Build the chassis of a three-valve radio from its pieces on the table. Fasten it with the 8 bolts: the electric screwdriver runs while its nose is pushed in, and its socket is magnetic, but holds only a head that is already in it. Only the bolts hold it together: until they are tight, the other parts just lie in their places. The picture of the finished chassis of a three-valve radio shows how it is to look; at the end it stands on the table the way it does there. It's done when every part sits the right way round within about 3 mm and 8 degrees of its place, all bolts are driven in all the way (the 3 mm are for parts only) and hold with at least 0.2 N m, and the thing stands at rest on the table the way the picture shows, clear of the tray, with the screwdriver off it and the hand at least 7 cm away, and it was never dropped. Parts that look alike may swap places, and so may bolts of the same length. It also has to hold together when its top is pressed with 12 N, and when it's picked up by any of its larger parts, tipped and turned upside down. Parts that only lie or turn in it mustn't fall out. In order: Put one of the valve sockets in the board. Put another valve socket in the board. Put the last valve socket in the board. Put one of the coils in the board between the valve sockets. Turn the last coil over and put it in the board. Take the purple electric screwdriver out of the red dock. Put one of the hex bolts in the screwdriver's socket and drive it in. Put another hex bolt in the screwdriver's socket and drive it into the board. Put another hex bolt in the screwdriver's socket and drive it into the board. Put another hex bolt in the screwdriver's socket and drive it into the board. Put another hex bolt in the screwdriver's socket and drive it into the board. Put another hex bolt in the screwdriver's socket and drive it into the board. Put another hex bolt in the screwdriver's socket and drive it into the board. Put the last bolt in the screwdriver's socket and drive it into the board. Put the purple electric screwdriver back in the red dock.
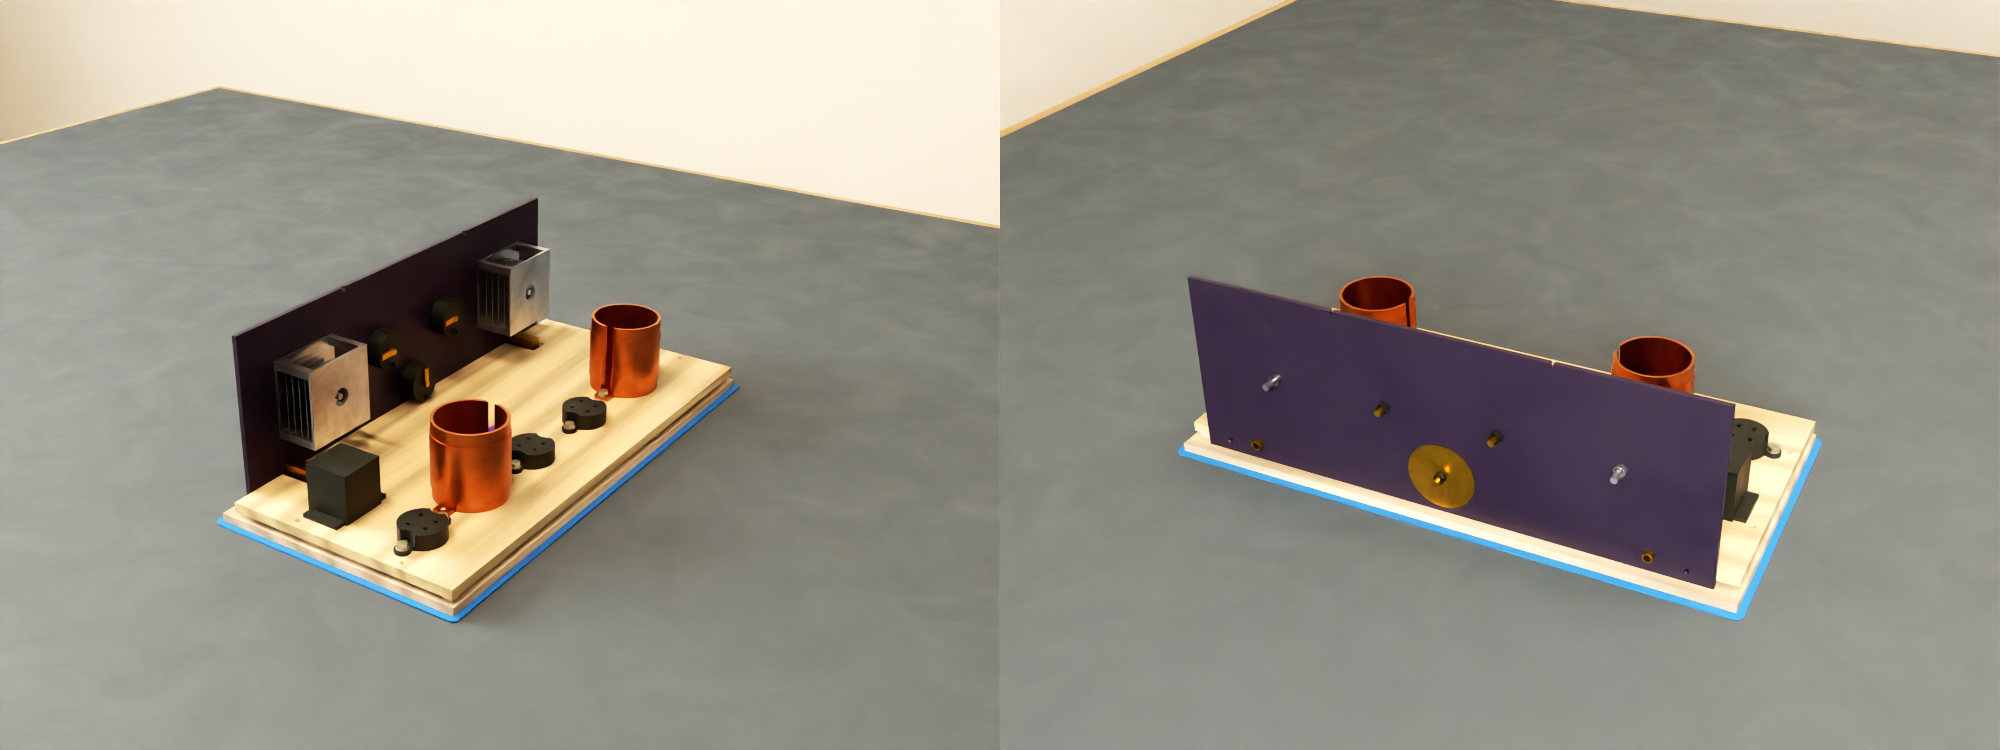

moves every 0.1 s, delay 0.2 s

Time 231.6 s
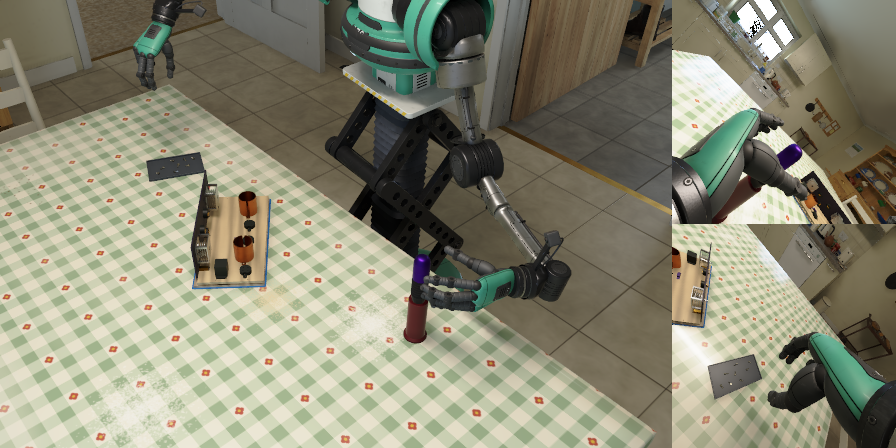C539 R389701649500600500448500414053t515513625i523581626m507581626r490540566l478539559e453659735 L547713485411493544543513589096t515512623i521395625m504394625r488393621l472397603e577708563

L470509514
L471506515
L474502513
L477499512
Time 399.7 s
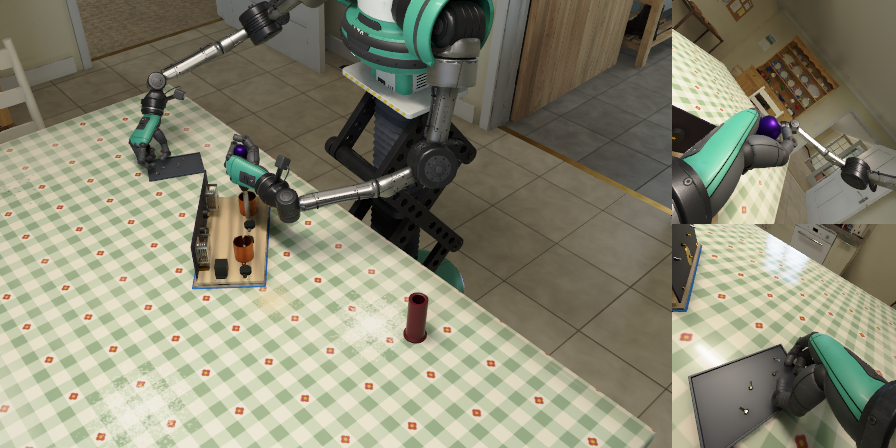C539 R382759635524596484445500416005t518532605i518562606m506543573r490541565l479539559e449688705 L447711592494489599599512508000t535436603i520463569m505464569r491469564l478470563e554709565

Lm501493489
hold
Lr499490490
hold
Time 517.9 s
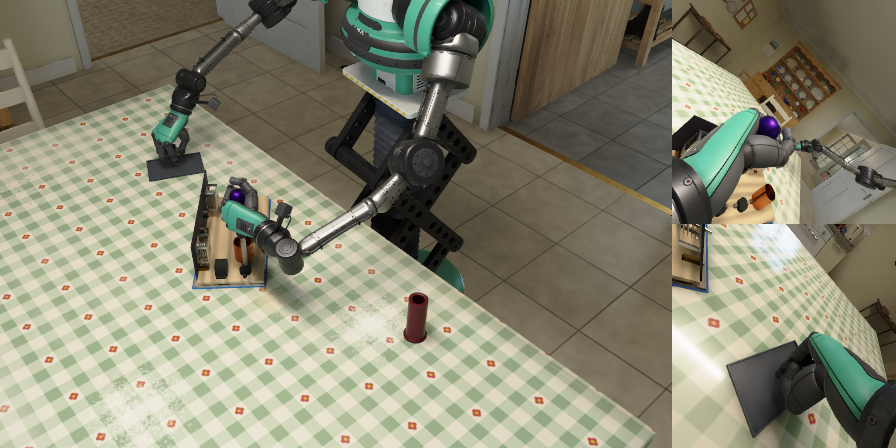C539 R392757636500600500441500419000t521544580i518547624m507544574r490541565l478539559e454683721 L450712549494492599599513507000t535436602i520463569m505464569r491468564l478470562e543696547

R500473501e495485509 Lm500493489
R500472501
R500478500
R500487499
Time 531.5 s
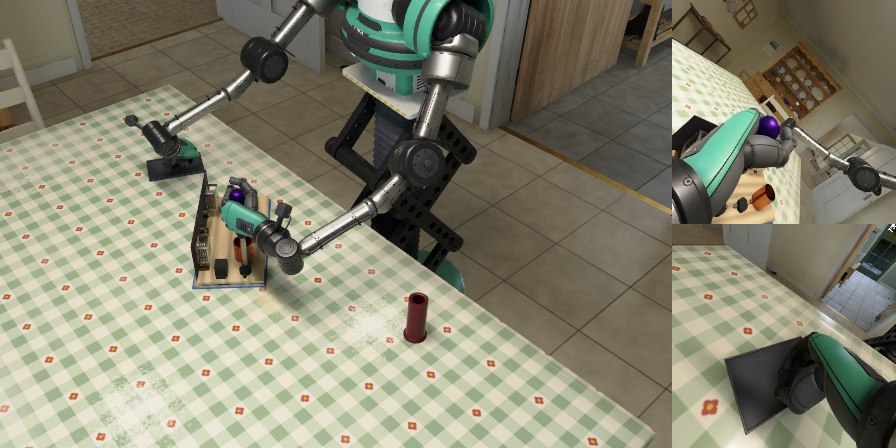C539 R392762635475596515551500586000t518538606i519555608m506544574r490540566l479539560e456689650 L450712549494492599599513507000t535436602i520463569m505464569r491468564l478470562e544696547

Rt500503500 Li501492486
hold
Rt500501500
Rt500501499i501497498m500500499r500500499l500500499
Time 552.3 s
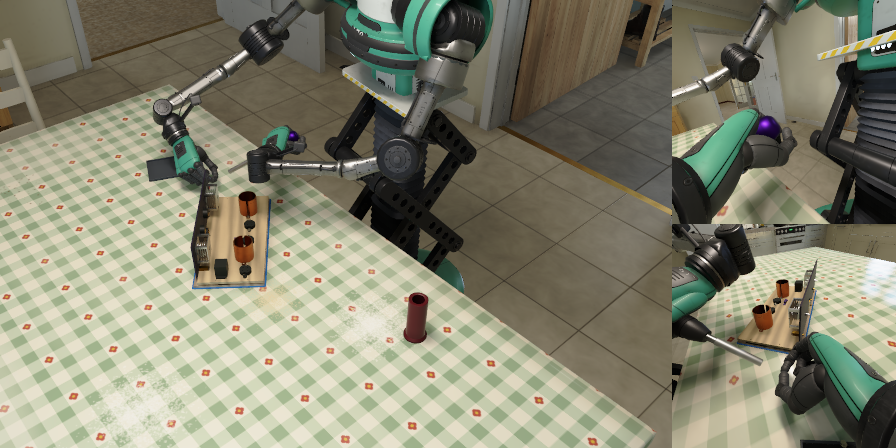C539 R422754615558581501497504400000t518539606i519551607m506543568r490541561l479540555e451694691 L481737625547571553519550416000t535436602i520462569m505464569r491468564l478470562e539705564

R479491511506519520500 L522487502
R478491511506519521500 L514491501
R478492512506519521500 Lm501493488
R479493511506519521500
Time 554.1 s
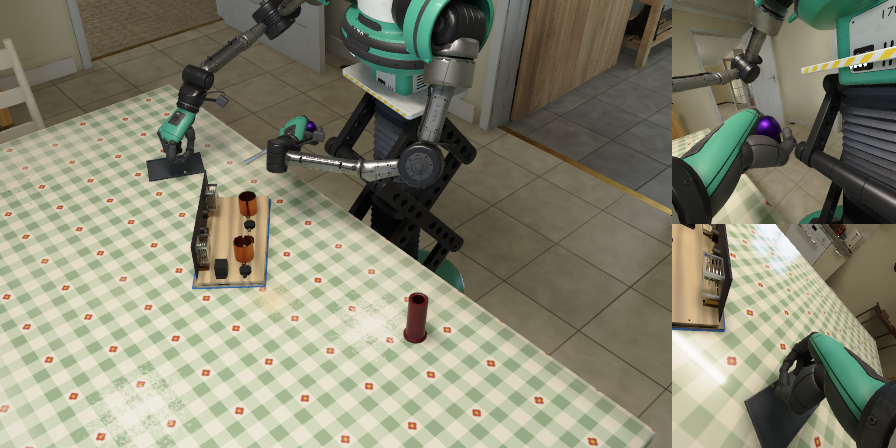C539 R401748624500600500441499419000t518542600i518549618m506543569r490541561l479540555e457689717 L489732625547571553519551416000t535436602i520463569m505464568r491468564l478470562e548707561

Rt501499492r500500502
Rt501500496m500500502l500500501 Lm500493489
Rt501500498m500500503r500499502l500499502
hold
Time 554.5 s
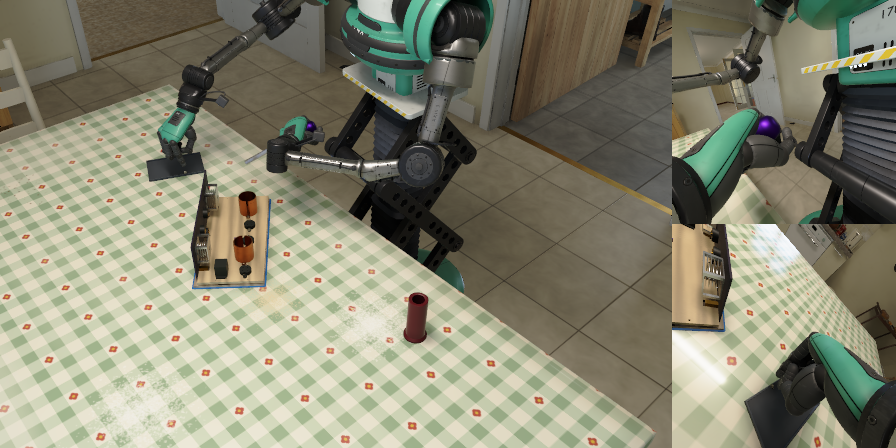C539 R401748624500600500441499419000t520544582i517548624m506543572r490541565l478540558e457689717 L489732625547571553519551416000t535436602i520463569m505464568r491468564l478470562e548707561

R500505500 Lr498490492
R501511500
R501514500
R500514500
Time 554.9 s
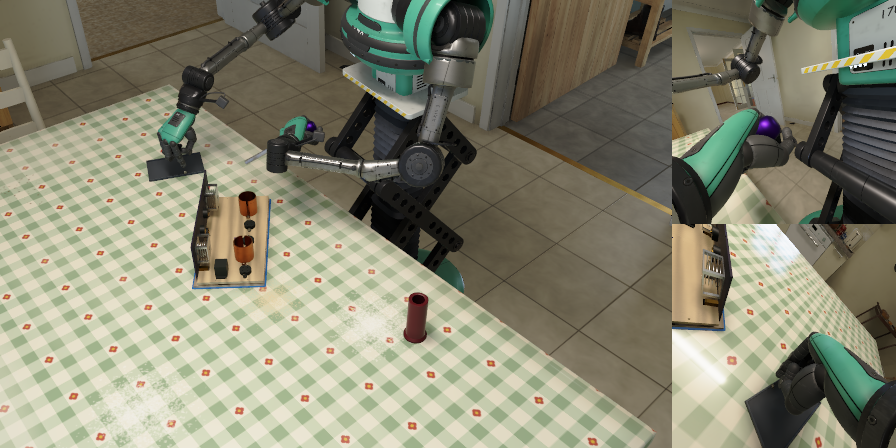C539 R401750624500600500441500419000t521544581i517548624m506543574r490540566l478539560e457690716 L489732625547571553519551416000t535436602i520463569m505464568r491468564l478470562e548707561

R500513500
R500510500 Li501492486r499490491
R500505502
R499502504
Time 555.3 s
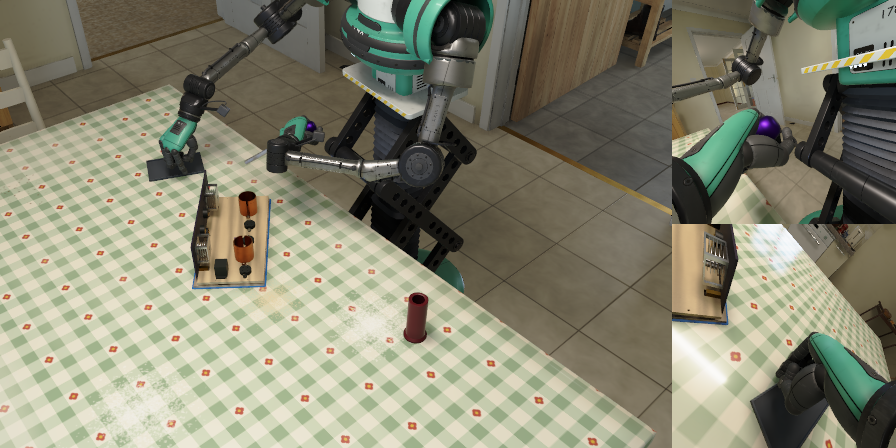C539 R400756624500600500441500419000t521544581i517548624m506543574r490540566l478539560e458692715 L489732625547571553519551416000t535436602i520463569m505464568r491468564l478470562e548707561

R498500506
R498499507
R499499507
R499500506
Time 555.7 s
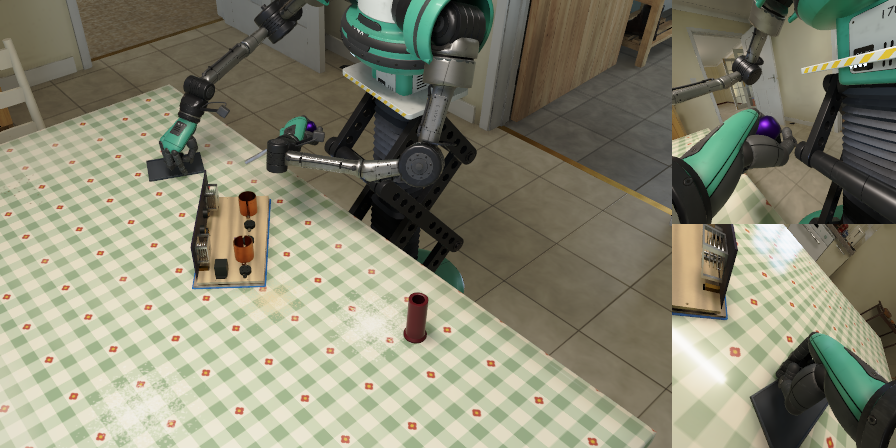C539 R400756627500600500441499419000t521544581i517548624m506543574r490540566l478539560e458691716 L489732625547571553519551416000t535436602i520463569m505464568r491468564l478470562e548707561

R498501507 Lm501493489
R497502508
R498503508
R498502507
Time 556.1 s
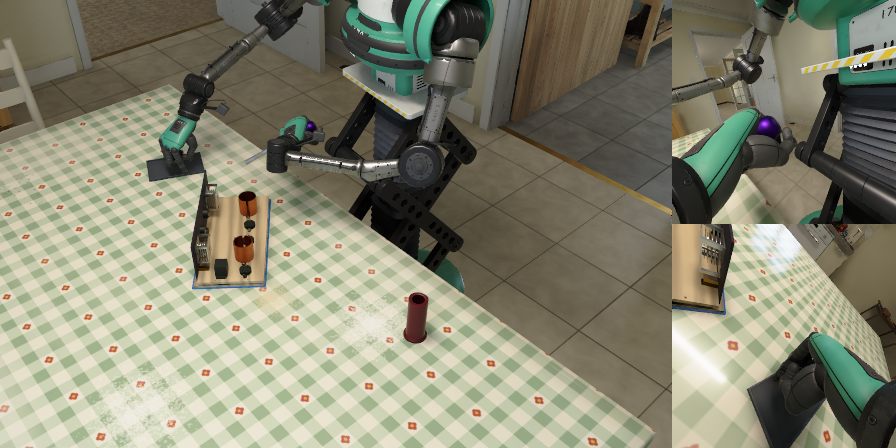C539 R399756629500600500441499419000t521544581i517548624m506543574r490540566l478539560e458690718 L489732625547571553519551416000t535436602i520463569m506464568r491468564l478470562e548707561

R498494505 Lm500493489
R499487502
R500479500
R501473500
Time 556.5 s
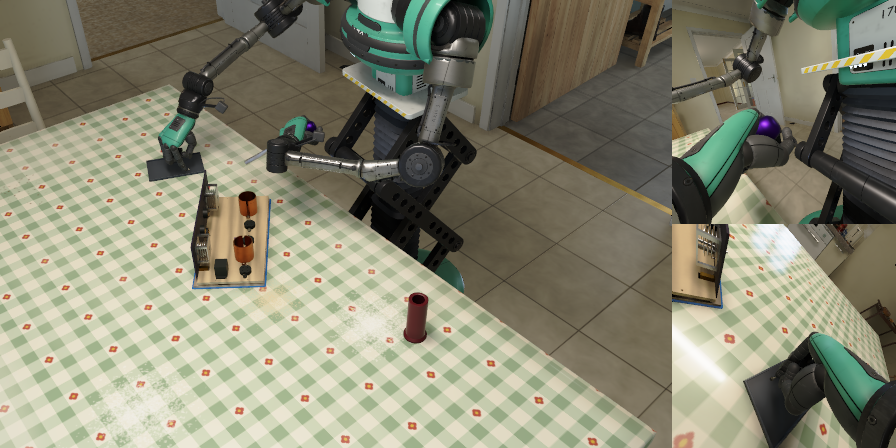C539 R398754631500600500441499419000t521544581i517548624m506543574r490540566l478539560e458688720 L489732626547571553519551416000t535436602i520463569m506464568r491468564l478470562e548707561

R501473500
R500479500
R500488499
R500495500
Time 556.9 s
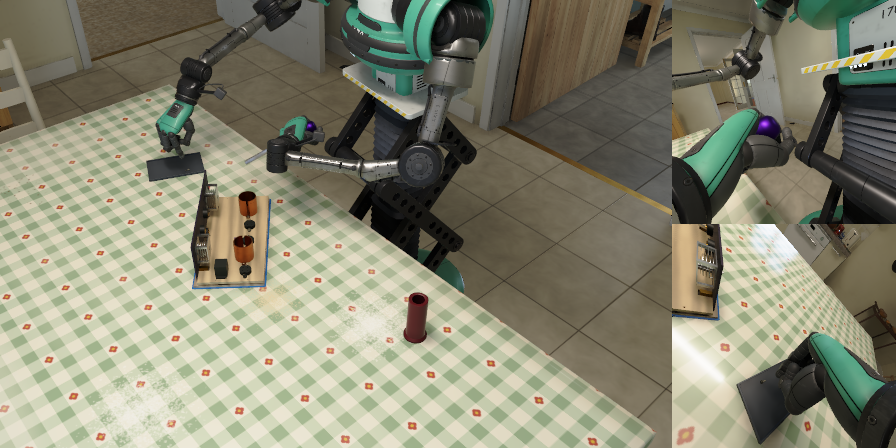C539 R398744631499600499441499419000t521544581i517548624m506543574r490540566l478539560e457684722 L489732626547571553519551416000t535436602i520463569m506464568r491468564l478470562e548707561

Lm499493489
hold
Lr499490491
Rt500500501i500503501
Rt499499515i498516504
Rt497484536i497533504
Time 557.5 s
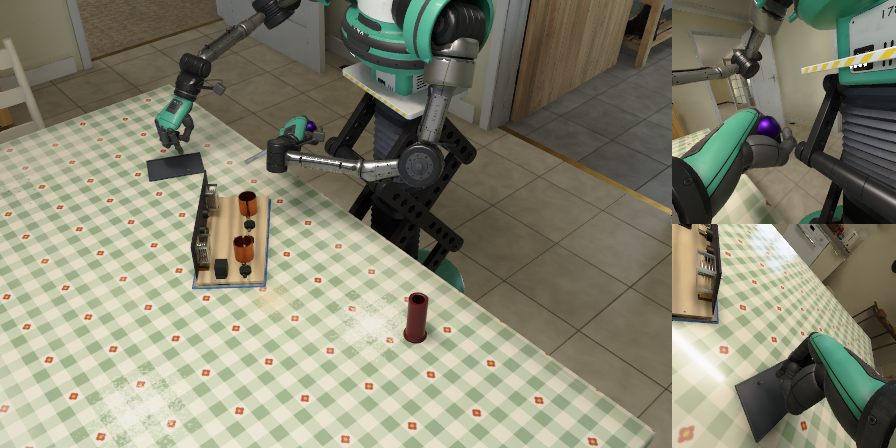C539 R398743631500600500441499419000t521544581i517548624m506543574r490540566l478539560e456684722 L489732626547571553519551416000t535436602i520463569m505464568r491468564l478470562e548707561

Rt495456541i498543501l501500500 Lm500493490
Rt496450528i500538497 Li500492487
Rt498461508
Rt499481498i501514496
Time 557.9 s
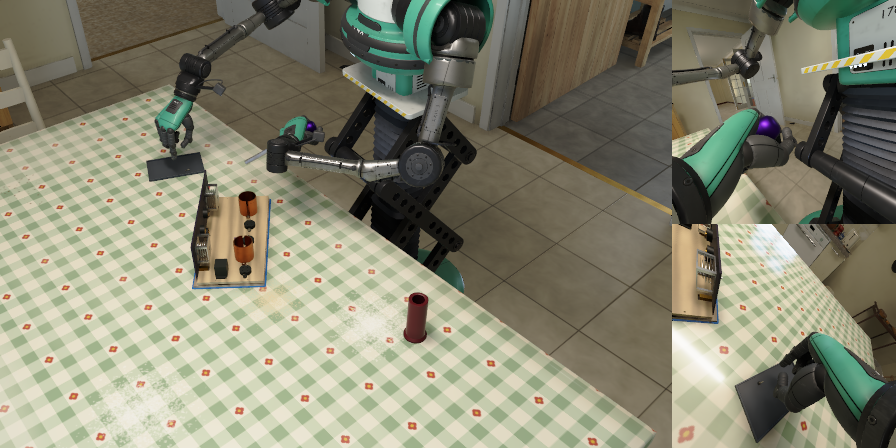C539 R398743631500600500441499419045t516508625i515592627m506543574r490540566l478539560e456684722 L489732625547571553519551416000t535436602i520462569m505464569r491468564l478470562e548707561

Rt499492498i500509497
hold
Li501492486
hold
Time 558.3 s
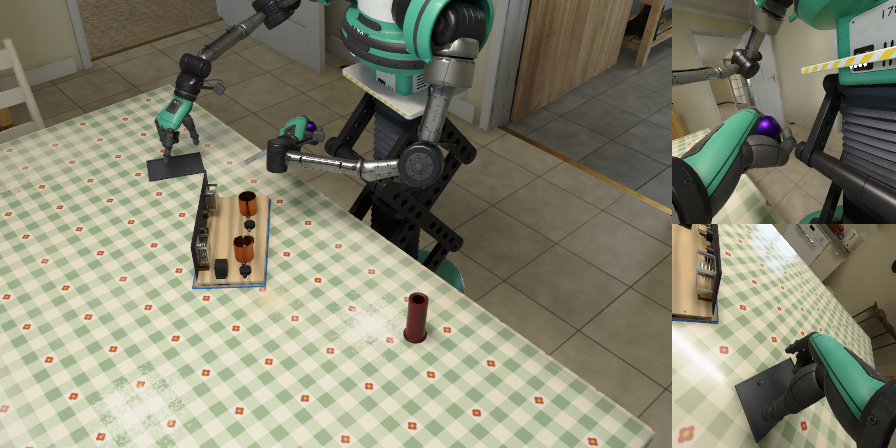C539 R398743631500600500441499419070t515488623i515602625m506543574r490540566l478539560e456684722 L489732625547571553519551416000t535436602i519462569m505464569r491468564l478470562e548707561

R500499500t500506501i500498500
R494499503t500512501i500492500
R486498506t500515500i500489500
R475498511t500512496 Lm501493489
R468497514t500511490i500491491
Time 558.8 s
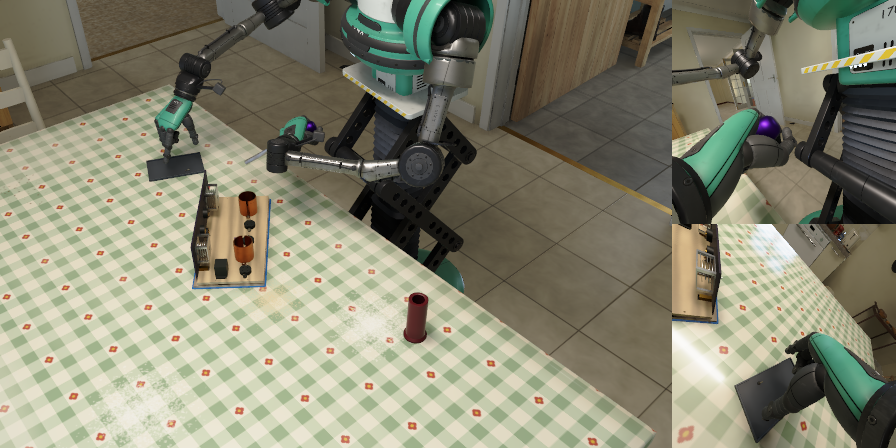C539 R397743632500600500441499419058t515497624i515595626m506543574r490540566l478539560e456684722 L489732625547571553519551416000t535436602i520462569m505464569r491468564l478470562e548707561

R464497516t501512484i500488483 Li502492486
R464497515t501510486i501489483
R470498513t501511491i501491490 Lm500493489
R479499510t501511497i502490498
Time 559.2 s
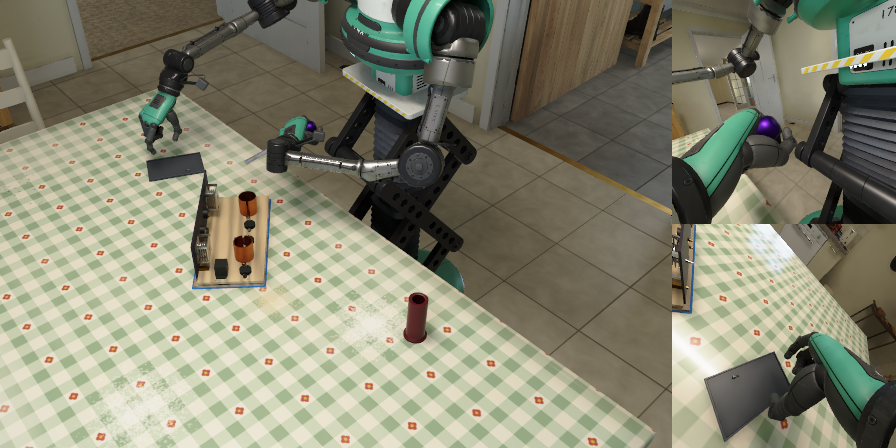C539 R383742637500600500441500419033t516513612i515580613m506543574r490540566l478539560e452682719 L489732626547571553519551416000t535436602i520462569m506464569r491468564l478470562e548707561

R489499505t501511499i501489500
Rt501509500i501488500
Ri500495500
Rt500503500i500495500
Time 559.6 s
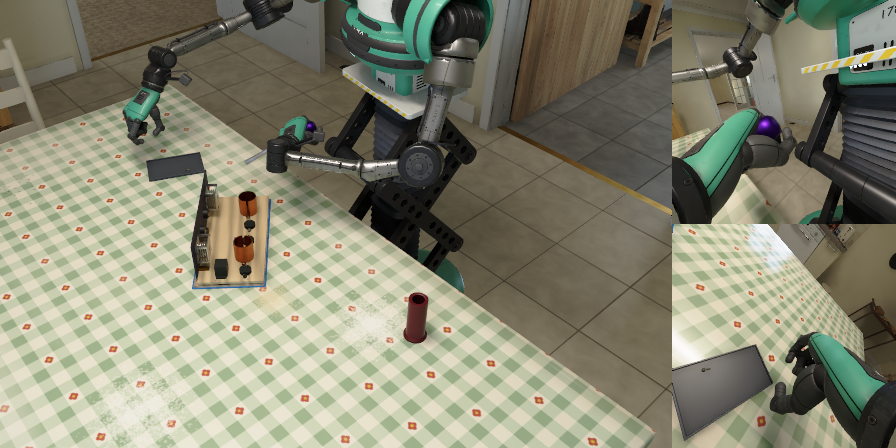C539 R375742641500600500441500419015t517526606i517568608m506543574r490540566l478539560e450682716 L489732625547571553519551416000t535436602i520463569m506464569r491468564l478470562e548707561

Rt500503500i500499500
Rt500496499i501496499m500500499r500500498l500500499 Li501492486
Rt500497499i501496499m500500497r500500497l501500497 Lm499493489
Rt500498499r500500497
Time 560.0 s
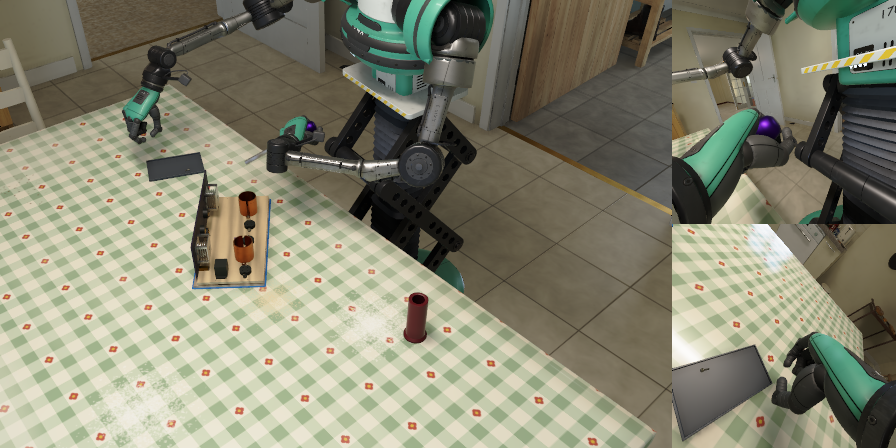C539 R375742641500600500441500419007t517531607i518562608m506543574r490540566l478539560e450682717 L489732625547571553519551416000t535436602i520463569m506464569r491468564l478470562e548707561

Rm500500497r500500497l501500497
Rm500500497l500501498
Rr500501498 Lm500493489
Rl500501499
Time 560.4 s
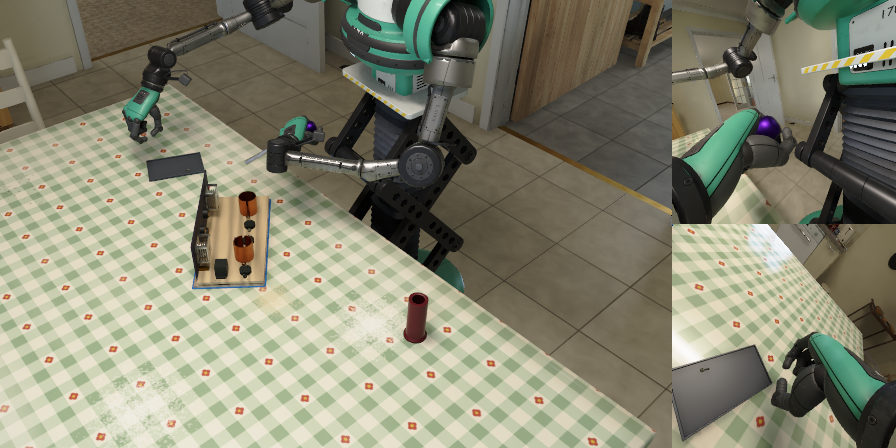C539 R375742641500600500441500419007t517529605i519558607m506543569r490541561l478540555e450682717 L489732625547571553519551416000t535436602i520463569m505464569r491468564l478470562e548707561

Rr500501499
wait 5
Ll501491487
hold
hold
Li500492486
hold
hold
hold
hold
Li501492486m501493489
hold
hold
Ll500491487
hold
hold
Lm500493489
hold
Li502492486
hold
Lm499493488
hold
hold
hold
Lr498490491
Li501492486
Lm500493489
hold
hold
Lr499490491
R501501500t500501500
R507504498498500498500i500501500m500500501r500500501l500500501
R515509496496500495500t500501501i499503501m500500503r500499503l501499503
R525515493493500493500i499505501m500500505r500498504l500499504 Ll500491487
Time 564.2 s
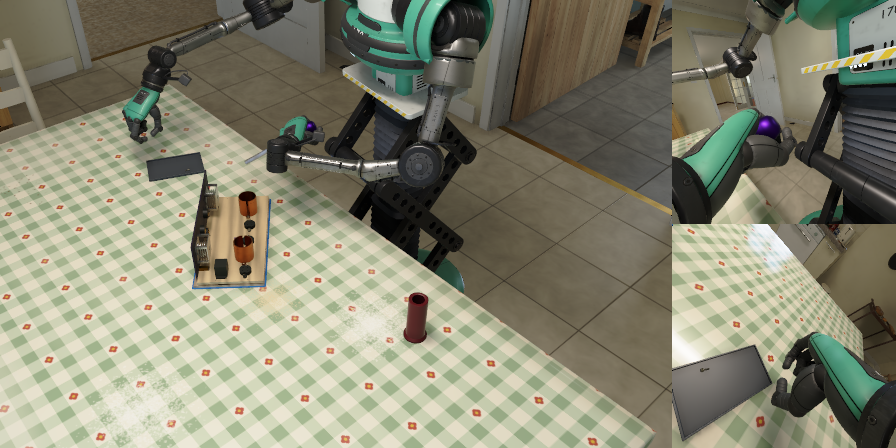C539 R376742640500600499441499419007t517529605i519558607m506543569r490541561l478540555e451683717 L489732625547571553519551416000t535436602i520463569m505464568r491468564l478470562e548707561

R531518491491501492500l501499503
R532519491491501491500r500500502l500500502
R529518491492501492500
R525516492493501493500m500500501
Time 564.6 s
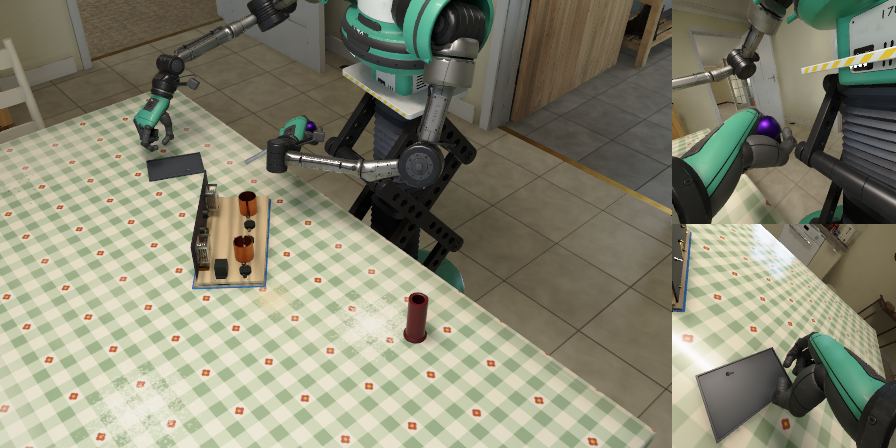C539 R387749637510599489440497420008t517530606i518563608m506543573r490539565l479539559e455685719 L489732625547571553519551416000t535436602i520463569m505464568r491468564l478470562e548707561

R520515493494500494500
R512514496496500496500
R506512498 Lm501493489
R502507500
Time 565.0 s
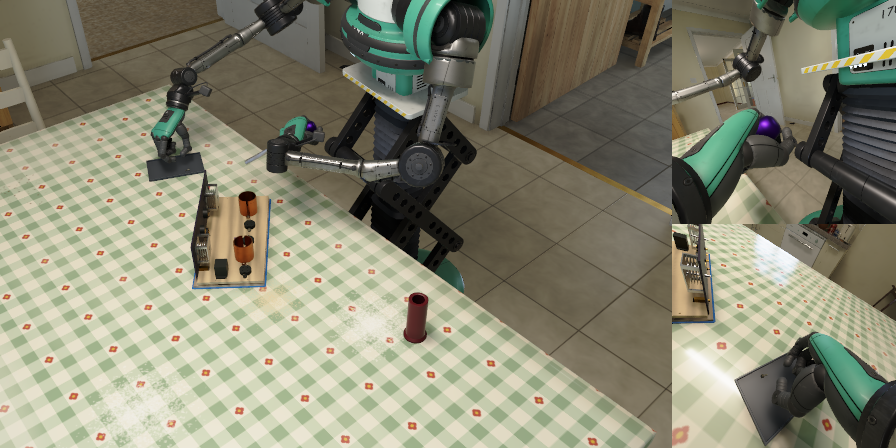C539 R397755634520596480439496421008t517530606i518564608m506543574r490540566l479539560e459689720 L489732625547571553519551416000t535436602i520463569m505464568r491468564l478470562e548707561

R501503500
Li500492486m500493489
hold
hold
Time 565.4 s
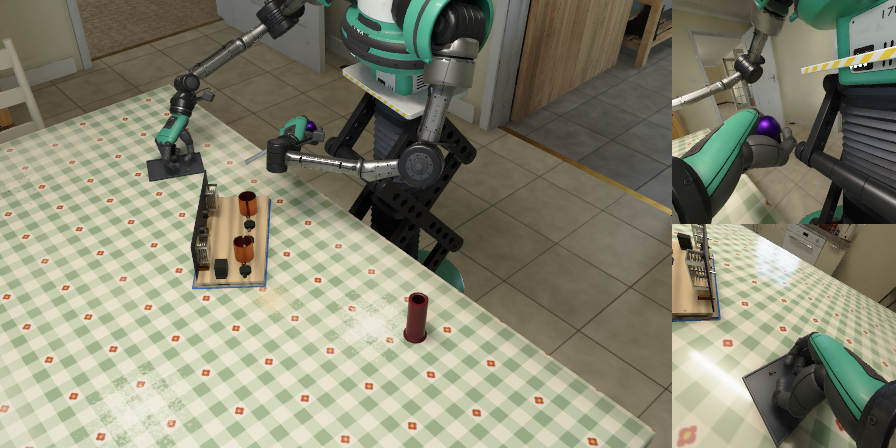C539 R398758634520596479439496421008t517530606i518564608m506543574r490540566l479539560e459690719 L489732625547571553519551416000t535436602i520463569m505464568r491468564l478470562e548707561

hold
hold
Li501492486
Lr499490491
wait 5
Lm499493489
Li502492486
hold
hold
Lm500493489
hold
hold
Rt500501500i500499500
R502501498
R506503496500501500500
R507504495 Li501492486
R505505496
R503503498
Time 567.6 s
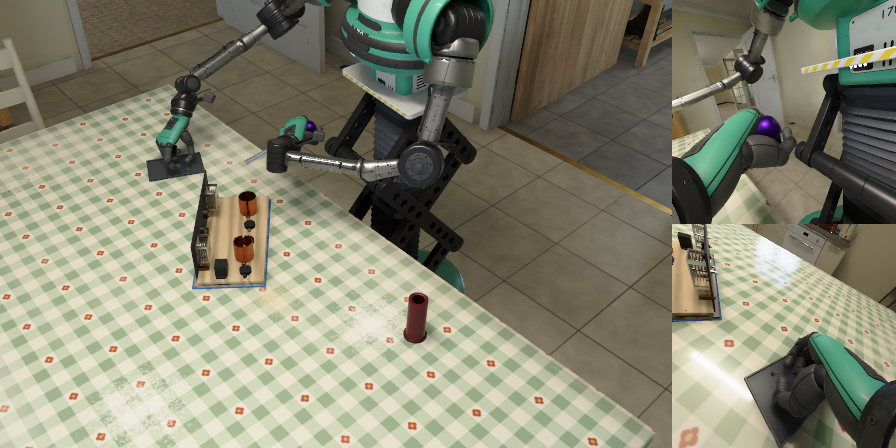C539 R399759633520596479438496421007t518531607i518563608m506543574r490540566l479539560e460690719 L489732625547571553519551416000t535436602i520463569m505464568r491468564l478470562e548707561

R501501499
hold
hold
hold
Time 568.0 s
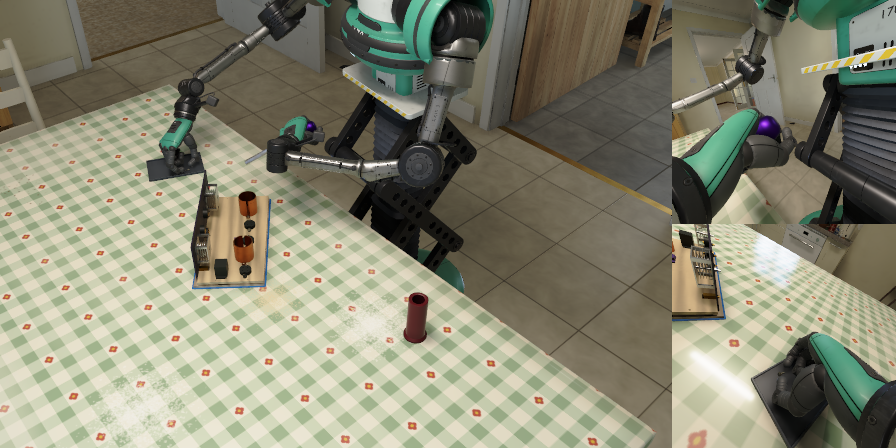C539 R400760632520596479438496421007t518531607i518563608m506543574r490540566l479539560e460691719 L489732625547571553519551416000t535436602i520463569m505464568r491468564l478470562e548707561

R500500500
R501502500
R501504500
R500505500 Lm501493490
R500503500
R501499500
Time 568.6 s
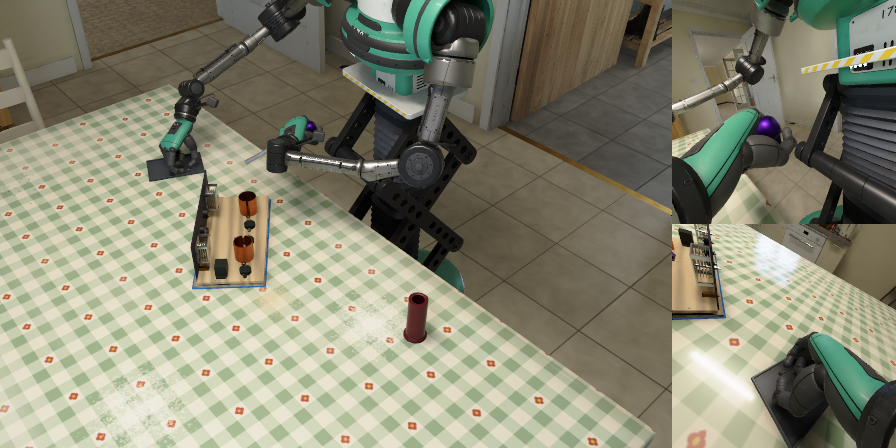C539 R400761632520596479438496421007t518531606i518563608m506543574r490540566l479539560e460691718 L489732626547571553519551416000t535436602i520463569m505464568r491468564l478470562e548707561

hold
hold
Li500492486m500493489
hold
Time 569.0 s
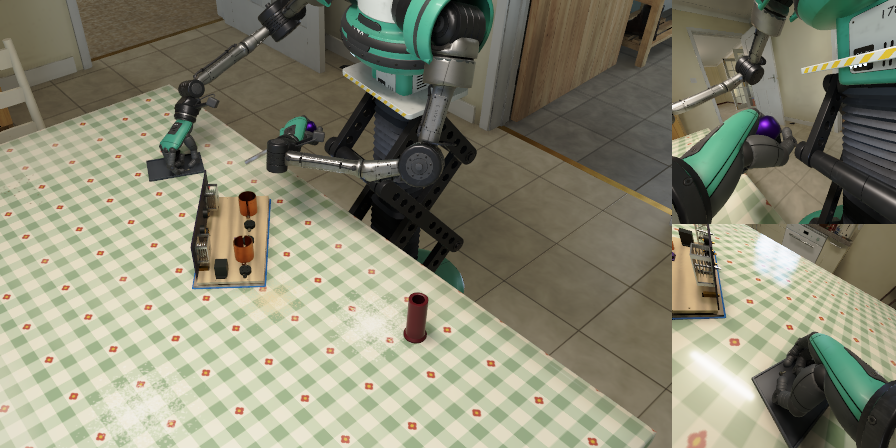C539 R400761632520596479438496421007t518531606i518563608m506543574r490540566l479539560e460691718 L489732625547571553519551416000t535436602i520462569m506464569r491468564l478470562e548707561

R500500500
Rt500503500i500496500
Rt500504500i501494500
Rt500504500 Lm499493489
Rt500503500i501494500 Li501492486
Ri501494500
